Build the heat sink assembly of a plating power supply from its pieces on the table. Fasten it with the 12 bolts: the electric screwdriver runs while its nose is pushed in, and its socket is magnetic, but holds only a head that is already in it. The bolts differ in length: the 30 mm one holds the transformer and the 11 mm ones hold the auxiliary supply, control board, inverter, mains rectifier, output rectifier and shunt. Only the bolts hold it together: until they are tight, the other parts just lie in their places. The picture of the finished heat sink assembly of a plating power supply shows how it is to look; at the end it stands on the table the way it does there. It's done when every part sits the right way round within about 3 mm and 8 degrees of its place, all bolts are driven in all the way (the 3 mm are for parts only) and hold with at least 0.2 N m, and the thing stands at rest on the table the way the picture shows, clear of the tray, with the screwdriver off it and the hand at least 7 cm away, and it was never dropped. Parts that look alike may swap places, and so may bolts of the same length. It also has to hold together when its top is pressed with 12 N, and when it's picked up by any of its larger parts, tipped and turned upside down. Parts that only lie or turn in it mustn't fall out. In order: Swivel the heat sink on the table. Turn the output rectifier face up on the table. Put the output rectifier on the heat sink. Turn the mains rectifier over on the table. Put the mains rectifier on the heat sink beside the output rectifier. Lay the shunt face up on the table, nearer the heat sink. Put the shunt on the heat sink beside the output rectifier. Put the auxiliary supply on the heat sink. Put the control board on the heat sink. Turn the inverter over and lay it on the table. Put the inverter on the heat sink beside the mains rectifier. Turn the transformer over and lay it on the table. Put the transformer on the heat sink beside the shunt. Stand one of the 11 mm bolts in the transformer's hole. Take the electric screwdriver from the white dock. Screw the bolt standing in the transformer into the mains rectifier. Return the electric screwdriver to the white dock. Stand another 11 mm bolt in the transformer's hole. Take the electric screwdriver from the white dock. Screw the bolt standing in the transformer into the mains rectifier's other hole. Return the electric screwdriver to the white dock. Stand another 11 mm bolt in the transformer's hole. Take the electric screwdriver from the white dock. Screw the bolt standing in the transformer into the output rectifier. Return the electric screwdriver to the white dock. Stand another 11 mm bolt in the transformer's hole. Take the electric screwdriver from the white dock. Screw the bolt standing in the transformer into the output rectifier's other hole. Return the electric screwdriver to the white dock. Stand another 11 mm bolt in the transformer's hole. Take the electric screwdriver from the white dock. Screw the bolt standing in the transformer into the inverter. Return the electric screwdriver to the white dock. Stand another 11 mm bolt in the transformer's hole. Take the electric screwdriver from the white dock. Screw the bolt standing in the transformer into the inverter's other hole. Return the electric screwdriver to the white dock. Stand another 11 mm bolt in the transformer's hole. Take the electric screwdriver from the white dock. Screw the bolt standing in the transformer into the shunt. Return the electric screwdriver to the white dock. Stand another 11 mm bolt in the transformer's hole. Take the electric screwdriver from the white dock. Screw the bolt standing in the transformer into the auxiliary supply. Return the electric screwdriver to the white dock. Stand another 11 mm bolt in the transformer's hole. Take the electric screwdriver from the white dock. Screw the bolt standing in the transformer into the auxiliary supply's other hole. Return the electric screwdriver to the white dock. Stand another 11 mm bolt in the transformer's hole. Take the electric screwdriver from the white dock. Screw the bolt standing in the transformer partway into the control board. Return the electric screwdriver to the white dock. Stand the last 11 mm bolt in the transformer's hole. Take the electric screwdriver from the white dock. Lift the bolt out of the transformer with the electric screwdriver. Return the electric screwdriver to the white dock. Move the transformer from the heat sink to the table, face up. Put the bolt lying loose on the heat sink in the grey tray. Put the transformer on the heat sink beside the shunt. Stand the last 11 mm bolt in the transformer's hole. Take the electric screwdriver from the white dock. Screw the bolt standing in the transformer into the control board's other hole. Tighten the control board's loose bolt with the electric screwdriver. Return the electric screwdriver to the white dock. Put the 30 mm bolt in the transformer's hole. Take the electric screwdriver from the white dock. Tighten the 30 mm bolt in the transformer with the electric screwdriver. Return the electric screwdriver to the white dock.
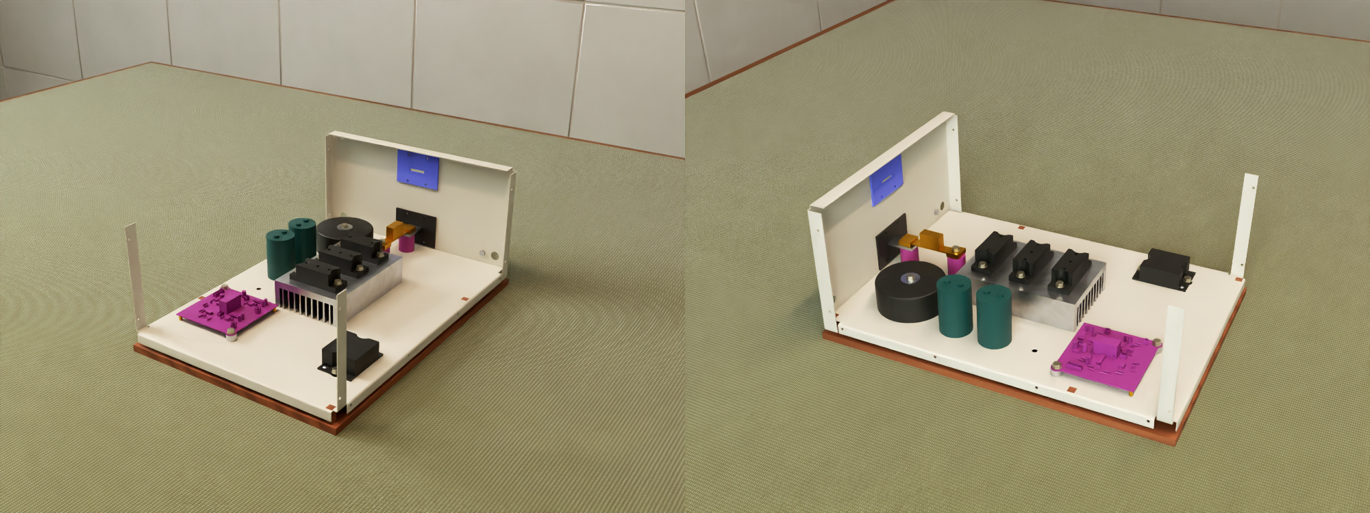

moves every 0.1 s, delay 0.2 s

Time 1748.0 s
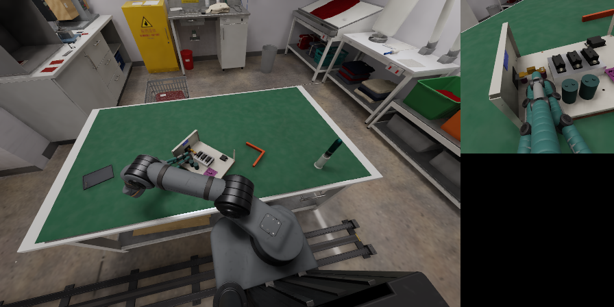C553 R439676380552533579581453466014e435605314

hold
R500499500
hold
R499497499
R498494497500500500506
R498489495
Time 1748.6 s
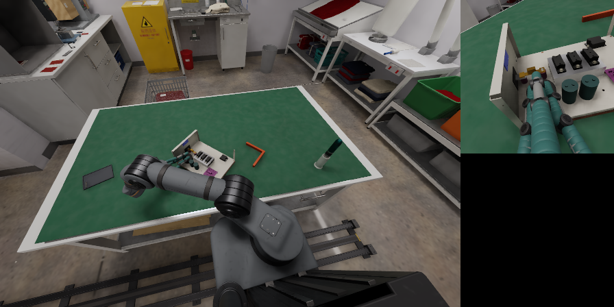C553 R439676380552533579581453466014e435605313

R499483495
R503475496498500501500
R510469497496500502540
R518464498494500504540
